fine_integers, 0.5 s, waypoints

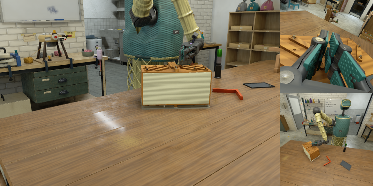R 701 -407 225, 48 -87 -14, -87 -49 3, 6. Base. Camera 1552 -1230 387, -79 54 -29, 56 83 -1
70141,-40666,22478,17080,-9765,14527,631,0,0,0

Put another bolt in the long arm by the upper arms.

69972,-40510,21835,17082,-9766,14529,538,8,3,1
